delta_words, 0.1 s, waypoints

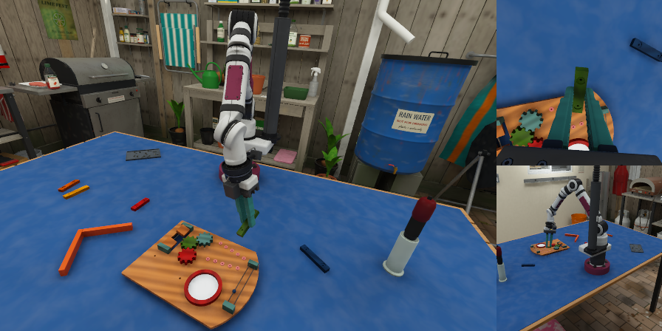R 26 398 464, 21 98 2, 76 -15 -63, 16. Camera 485, 3 46 89, 100 -7 0

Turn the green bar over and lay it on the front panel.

R left 55 down 20 near 44 tipnear 13 ccw 10 tipleft 18 close 9
